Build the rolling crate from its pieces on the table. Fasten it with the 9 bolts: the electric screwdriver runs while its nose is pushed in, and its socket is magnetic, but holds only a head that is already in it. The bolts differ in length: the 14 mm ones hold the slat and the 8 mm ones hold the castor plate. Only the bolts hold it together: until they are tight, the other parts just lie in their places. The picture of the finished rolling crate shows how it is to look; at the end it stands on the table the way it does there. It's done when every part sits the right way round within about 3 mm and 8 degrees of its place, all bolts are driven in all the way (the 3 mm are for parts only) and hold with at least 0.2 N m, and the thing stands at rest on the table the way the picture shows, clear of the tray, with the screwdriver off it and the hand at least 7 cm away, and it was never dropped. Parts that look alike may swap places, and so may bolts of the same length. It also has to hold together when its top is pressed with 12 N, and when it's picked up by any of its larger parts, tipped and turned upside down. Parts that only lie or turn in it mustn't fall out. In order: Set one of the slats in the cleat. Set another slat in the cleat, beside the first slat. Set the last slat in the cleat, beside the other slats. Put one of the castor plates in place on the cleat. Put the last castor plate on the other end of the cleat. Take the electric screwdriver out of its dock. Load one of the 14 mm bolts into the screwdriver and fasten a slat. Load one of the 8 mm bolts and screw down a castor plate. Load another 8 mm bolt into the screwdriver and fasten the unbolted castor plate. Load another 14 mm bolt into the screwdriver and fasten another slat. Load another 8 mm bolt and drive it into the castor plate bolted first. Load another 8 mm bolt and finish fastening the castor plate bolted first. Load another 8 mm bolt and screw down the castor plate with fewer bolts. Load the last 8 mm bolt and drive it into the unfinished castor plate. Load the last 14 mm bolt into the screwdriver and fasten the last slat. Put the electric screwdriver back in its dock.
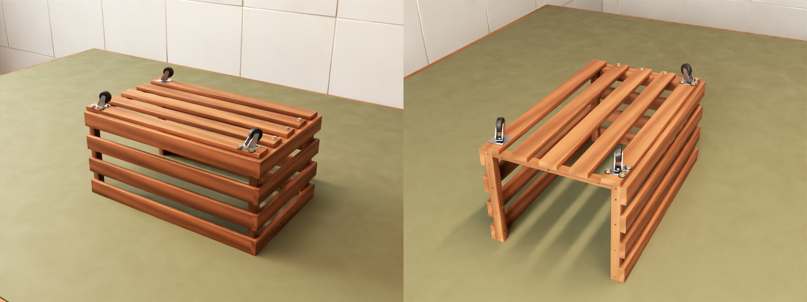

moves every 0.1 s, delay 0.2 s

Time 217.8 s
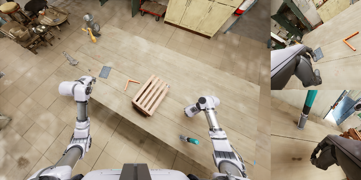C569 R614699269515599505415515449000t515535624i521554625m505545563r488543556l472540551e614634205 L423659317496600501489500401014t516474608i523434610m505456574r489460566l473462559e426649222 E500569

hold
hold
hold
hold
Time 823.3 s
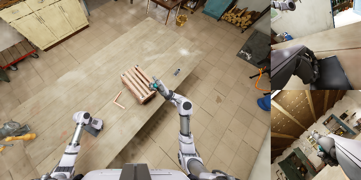C569 R518617298401496485487468594000t568594580i521532567m505529560r490528557l473539570e577648203 L425714241495598480403500525000t515460608i521449610m505456569r489459561l473462555e413640186 E500569

L500490500
L500488500
L500487500
L499491500
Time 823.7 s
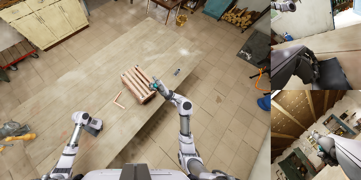C569 R518617298401496485487468594000t568594580i521532567m505529560r490528557l473539570e577648203 L425711241495598480403500525000t515460608i521449610m505456568r489459560l473462555e411639185 E500569

L500496500
hold
hold
hold
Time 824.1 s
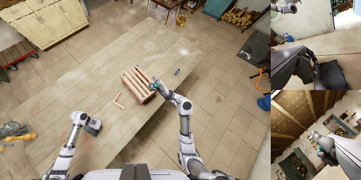C569 R518617298401496485487468594000t568594580i521532567m505529560r490528557l473539570e577648203 L425707241495598480403500525000t515460608i521449610m505456568r489459560l473462555e408638184 E500569

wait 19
Lt502497499
hold
hold
hold
hold
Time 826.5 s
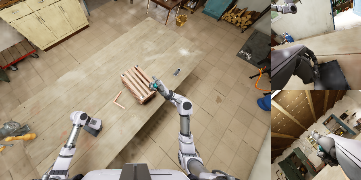C569 R518617298401496485487468594000t568594580i521532567m505529560r490528557l473539570e577648203 L425707241495598480403500525000t516460608i521449610m505456568r489459560l473462555e408638184 E500569

hold
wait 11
Lt500497498
hold
hold
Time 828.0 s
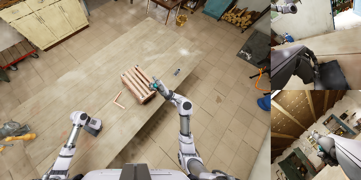C569 R518617298401496485487468594000t568594580i521532567m505529560r490528557l473539570e577648203 L425707241495598480403500525000t516460609i521449610m505456568r489459560l473462555e408638184 E500569

hold
R499499498501499500500 L502499502499499500500
R497497494502497500500 L507497507497496500500
R494495487503495501500 L515494513494491500500
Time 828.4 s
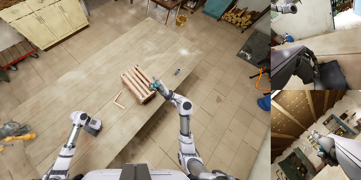C569 R518617298401496485487468594000t568594580i521532567m505529560r490528557l473539570e577648203 L425707241495598480403500525000t516460608i521449610m505456568r489459560l473462555e408638184 E500569

R490492479505491502500 L524491520491485499500
R487491473507488503500 L532488526488481499500
R486491470508487504500 L537487531486478498500
R485496467509486504500 L541487534484476498500
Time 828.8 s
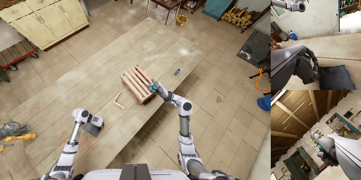C569 R516615292403494477481463591000t568594580i521532567m505529560r490527557l473539570e577648202 L431704246499596471401502512000t516460608i521449610m505456568r489459560l473462555e412641189 E500569

R485503466509485504500 L541488534484476498500
R486511468508486503500 L541490534484476498500
R488520472508488503500 L541491534484475498500
R490528476507489502500 L541493533484475499500
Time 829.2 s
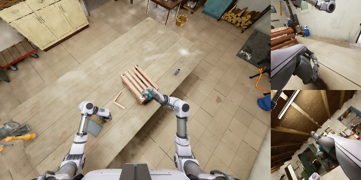C569 R509614278410492458467452581000t568594580i521532567m505529560r490527557l473539570e571649200 L448699259514587452403503478000t516460608i521449610m505456568r489459560l473462555e423646200 E500569

R491533479506490502500 L541494533483475499500
R492534481505492502500 L540497531484475498500
R492536482505493502500 L542499531484474498500
R494536483505493501500 L541501530484475499500
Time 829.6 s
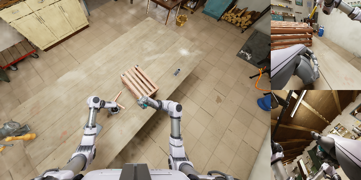C569 R505624266418492444457443570000t568594580i521532567m505529560r490527557l473539570e563650197 L466695273535573441417495445000t516460608i521449610m505456568r489459560l473462555e436649210 E500569

R494535484505493501500 L539502528486477499500
R494532486505494501500 L535501523488480499500
R495525489504495500500 L527497514491484499500
R496517494503496500500 L519492507494489500500
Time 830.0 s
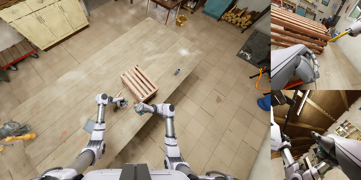C569 R502640258424493435453438562000t568594580i521532567m505529560r490527557l473539570e557650196 L485695286558558443442481421000t516460608i521449610m505456568r489459560l473462555e448649216 E500569

R498509498 L511491500
R499503500 L505492497500499500500
L503495496
L501498497
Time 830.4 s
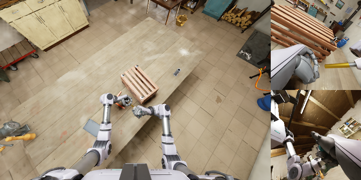C569 R501648255428493431451435558000t568594580i521532567m505529560r490527557l473539570e554650198 L494692290568552448455473415000t516460608i521449610m505456568r489459560l473462555e456649215 E500569

L500499499
hold
R500500501501500500500
hold
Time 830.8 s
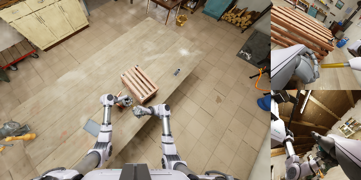C569 R501648255428494431450435558000t568594580i521532567m505529560r490527557l473539570e554650198 L495690289568552448455473415000t516460608i521449610m505456568r489459560l473462555e457649213 E500569

hold
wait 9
Lt502497499
hold
hold
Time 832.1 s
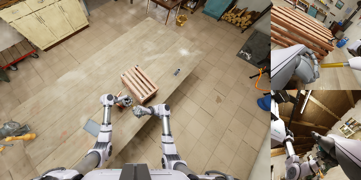C569 R501648255428494431451435558000t568594580i521532567m505529560r490527557l473539570e554650198 L495691289568552448455473415000t516460608i521449610m505456568r489459560l473462555e457649213 E500569

Lt501497499
hold
L501499500
L501497499
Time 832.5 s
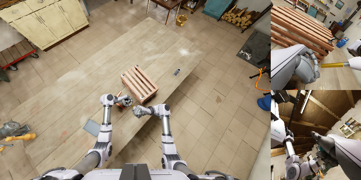C569 R501648255428494431451435558000t568594580i521532567m505529560r490527557l473539570e554650198 L495691289568552448455473415000t516460608i521449610m505456568r489459560l473462555e457649213 E500569

L501497498
L501498498
hold
L501498500
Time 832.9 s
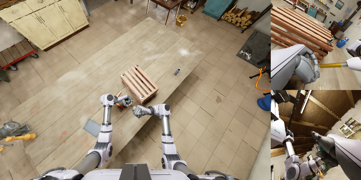C569 R501648255428494431451435558000t568594580i521532567m505529560r490527557l473539570e554650198 L495690288568552448455473415000t516460609i521449610m505456568r489459560l473462555e458649213 E500569

hold
L501499500
L501499499
L501498499
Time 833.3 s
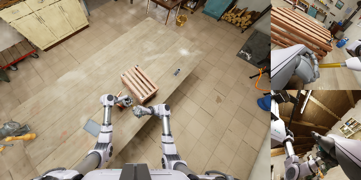C569 R501648255428494431451435557000t568594580i521532567m505529560r490527557l473539570e554650198 L495689288568552448455473415000t516460609i521449610m505456568r489459560l473462555e458649212 E500569

R499499501499503502500 L500498499501497498500
R499498502498506504500 L499499499503493496500
R498499502497508505500 L499500498503491495500
R498498503496509505500 L499500499504491495500i500504498
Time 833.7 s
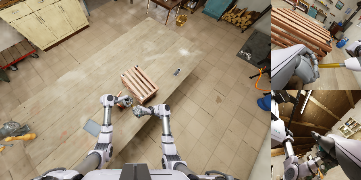C569 R501648255427493432452434559000t568594580i521532567m505529560r490527557l473539570e554650197 L496688288569551449456474414000t516460609i521449610m505456568r489459560l473462555e458649211 E500569

R498498503496509505500 L499500500504491495500
R498497502497509505500 L499500499504491495500
R498497502497509505500 L500500499504491494500
R498497503496509505500 L500500499503491494500
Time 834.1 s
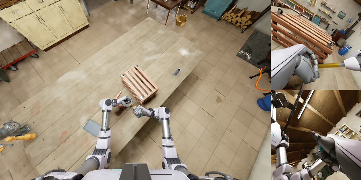C569 R500647257420484443465435567000t568594580i521532567m505529560r490527557l473539570e554649193 L496688288578549462466482408000t516460609i521449610m505456568r489459560l473462555e456650204 E500569

R498497504496509505500 L499500499503490495500
R498497503497509505500 L499500499504490495500
R499497503497509505500 L500500499504491495500
R499497503496509505500 L500500499504491495500
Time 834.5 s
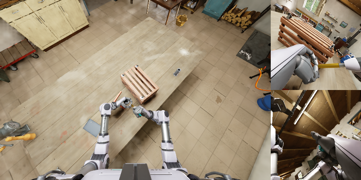C569 R499645259414475455480436574000t568594580i521532567m505529560r490527557l473539570e553648188 L496688288586544475478489403000t516460609i521449610m505456568r489459560l473462555e454650197 E500569

R499497504496509505500 L500500499504491495500
R499498503497509505500 L500501498503491495500
R499498502498506504500 L500500500502494496500
R500499501
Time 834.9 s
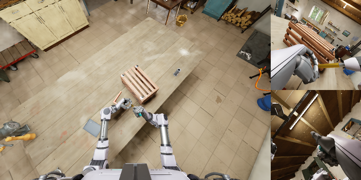C569 R498644260411466469495440580000t568594580i521532567m505529560r490527557l473539570e551647184 L496688288592538490490496401000t516460609i521449610m505456568r489459560l473462555e454649190 E500569

hold
L501500500
L501501500
L500502501
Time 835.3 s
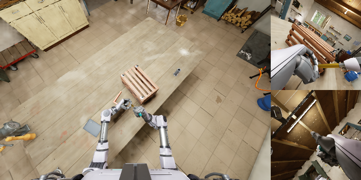C569 R498643261411462474501441581000t568594580i521532567m505529560r490527557l473539570e550647182 L496688288594535495495499400000t516460609i521449610m505456568r489459560l473462555e454648188 E500569

L499502502
L498503502
L498504502
L499503502
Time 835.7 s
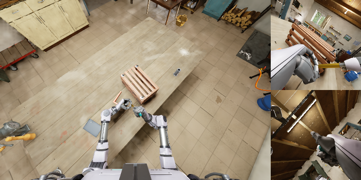C569 R498643261411462474501441581000t568594580i521532567m505529560r490527557l473539570e550647182 L496689289594535495495499400000t516461609i521449610m505456568r489459560l473462555e454649189 E500569

L499501501t500498499
L500501500
hold
hold
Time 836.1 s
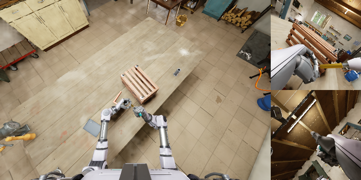C569 R498643261411462474501442581000t568594580i521532567m505529560r490527557l473539570e550647182 L495690289594535495495499400000t516459608i521451609m505456568r489459560l473462555e453649190 E500569

Lt500498499
hold
hold
hold
hold
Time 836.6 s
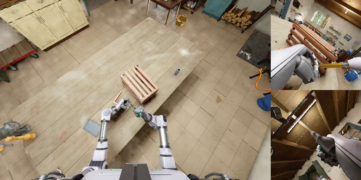C569 R498643261411462474501442581000t568594580i521532567m505529560r490527557l473539570e550647182 L495690289594535495495498400000t516459608i521451609m505456568r489459560l473462555e453649190 E500569

hold
hold
R500500500500500499500
hold
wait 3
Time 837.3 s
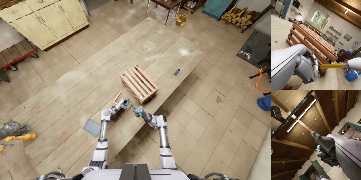C569 R498643261411462474501442581000t568594580i521532567m505529560r490527557l473539570e550647182 L495690289594535495495498400000t516459608i521451609m505456568r489459560l473462555e453649190 E500569

hold
hold
hold
hold
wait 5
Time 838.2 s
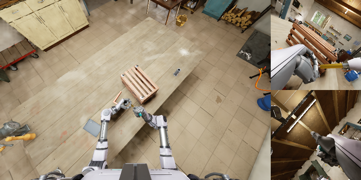C569 R498643261411462474501442581000t568594580i521532567m505529560r490527557l473539570e550647182 L495690289594535495495498400000t516459608i521451609m505456568r489459560l473462555e453649190 E500569

hold
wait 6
R500499500 L499500501i500501499
R500498500 L497501502t499501500i500497500m500500502r500500502l500500502
R501495500 L495499504502501501500t500505500i501493500m500500505r500501505l500501504
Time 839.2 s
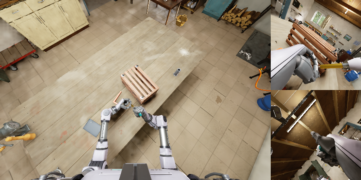C569 R498643261411462474501442581000t568594580i521532567m505529560r490527557l473539570e550647182 L495690289594535495495498400000t516459608i521451609m505456568r489459560l473462555e453649190 E500569

R502489503499499498500 L496493508504502501500t500506500i501491500m500500506r500501505l500501504
R504482509497497496500 L499484514506505502500t500505500
R505473517495496494500 L504474521509507504500
R504465524493494492500 L508466525513509505500r500500501
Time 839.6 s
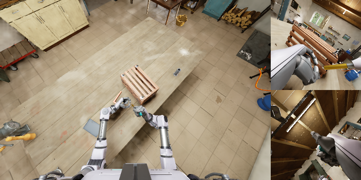C569 R499640262411463474499443582000t568594580i521532567m505529560r490527557l473539570e551646181 L494688292593536494493502400000t516464608i522443609m505457573r489460565l473462559e451649192 E500569

R504460529491493490500 L513460527515512506500
R505459532489492488500 L516458529517513506500
R506459534489492488500 L517459533518514507500
R506465536489492487500 L518463534519515508500
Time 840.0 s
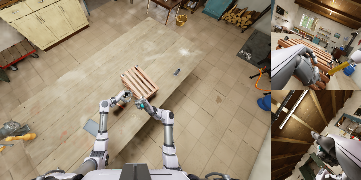C569 R500626272409471469484455588000t568594580i521532567m505529560r490527557l473539570e553647185 L498674302588546489477520405001t516465608i522441609m505457574r489460566l473463559e453650202 E500569

R505476538488492487500 L519466535520516508500
R505489538488491487500 L521469537521516508500
R504506532489492489500 L521473538521516508500
R503516524492494491500 L521476536521516508500
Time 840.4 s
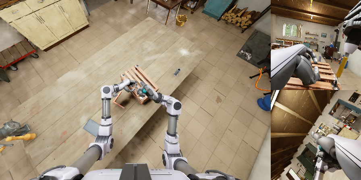C569 R503614288410482461466475591000t568594580i521532567m505529560r490527557l473539570e556650202 L505659317579559485454542422001t516465608i522441609m505457574r489460566l473463559e459647223 E500569

R502520514495497494500 L518478532519514507500
R501520507498498497500 L515482527516512506500
R500515502 L510489518511508505500
R500509500 L506493510506504503500
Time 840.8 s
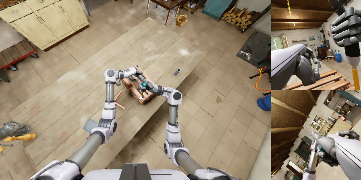C569 R504621297411487456457490590000t568594580i521532567m505529560r490527557l473539570e559649216 L513649332569572487434555449001t516465608i522441609m505457574r489460566l473463559e463638245 E500569

R500505499 L502497504503502501500
R500503499
hold
R500500500500500499500
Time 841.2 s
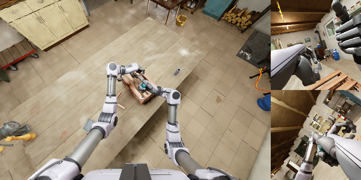C569 R504625297412487455456490589000t568594580i521532567m505529560r490527557l473539570e560649216 L515647336565575489428556459001t516465608i522441609m505457574r489460566l473463559e465632253 E500569

hold
hold
hold
hold
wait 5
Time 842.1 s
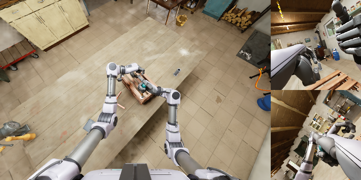C569 R504625297412487455456490589000t568594580i521532567m505529560r490527557l473539570e560649216 L515647336565575489429556458001t516465608i522441609m505457574r489460566l473463559e465632253 E500569

hold
hold
hold
hold
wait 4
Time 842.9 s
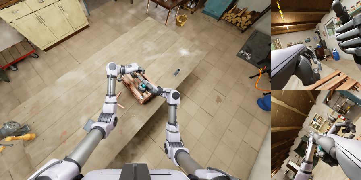C569 R504625297412487455456490589000t568594580i521532567m505529560r490527557l473539570e560649216 L515647336565575489429556458001t516465608i522441609m505457574r489460566l473463559e465632253 E500569

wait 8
R500499499
R500499497
R500500497
R499502499
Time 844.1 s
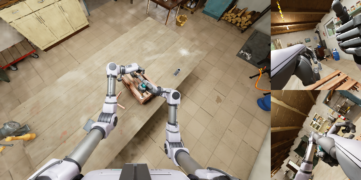C569 R504625297412487455456490589000t568594580i521532567m505529560r490527557l473539570e560649216 L515647336565575489429556458001t516465608i522441609m505457574r489460566l473463559e465632253 E500569

R499502500
R500501500
R501501499
R500502500
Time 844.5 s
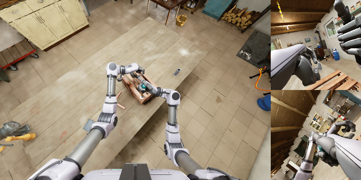C569 R504626296412487455456490589000t568594580i521532567m505529560r490527557l473539570e559649215 L515647336565575489429556458001t516465608i522441609m505457574r489460566l473463559e465632253 E500569

hold
R500501500
R500501500
R500501500
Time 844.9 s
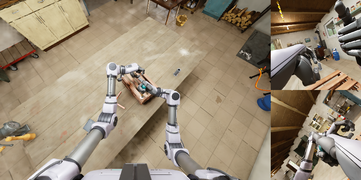C569 R504626296412487455456490589000t568594580i521532567m505529560r490527557l473539570e560649215 L515647336565575489429556458001t516465608i522441609m505457574r489460566l473463559e465632253 E500569

R500501500
R500501500
R500502500
R500502500
